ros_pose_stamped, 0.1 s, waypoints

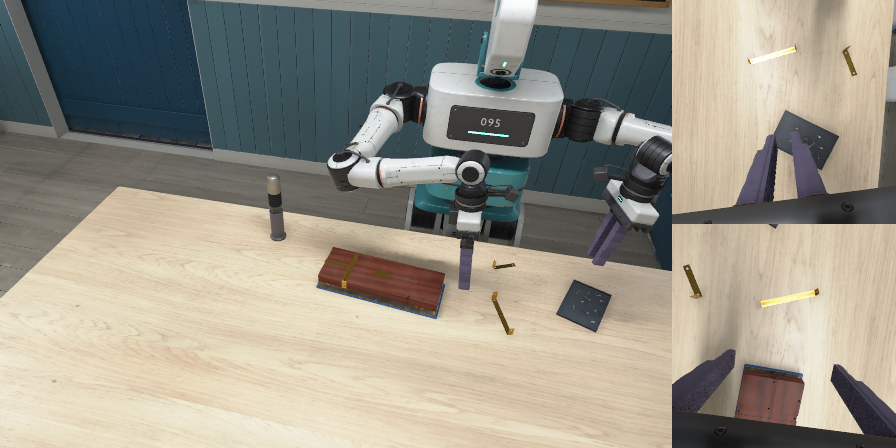R 433 -15 137, 9 11 -99, 99 -6 8, 128. L 401 263 199, 5 -13 -99, -98 -18 -3, 19. Base. Camera 1331 -130 938, -76 -17 -62, -22 97 0
right_pose: {position: {x: 0.4331, y: -0.0147, z: 0.1367}, orientation: {x: -0.725, y: -0.685, z: -0.070, w: 0.010}}
right_gripper: {position: 0.1276}
left_pose: {position: {x: 0.4014, y: 0.2627, z: 0.1986}, orientation: {x: 0.766, y: -0.638, z: 0.064, w: 0.034}}
left_gripper: {position: 0.0190}
base: {forward: 0.0000, left: 0.0000, turn_left: 0.000}

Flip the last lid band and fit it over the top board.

right_pose: {position: {x: 0.4364, y: 0.0104, z: 0.1223}, orientation: {x: -0.693, y: -0.718, z: -0.055, w: 0.010}}
left_pose: {position: {x: 0.4014, y: 0.2627, z: 0.1987}, orientation: {x: 0.763, y: -0.642, z: 0.059, w: 0.032}}
base: {forward: 0.0002, left: -0.0001, turn_left: 0.000}
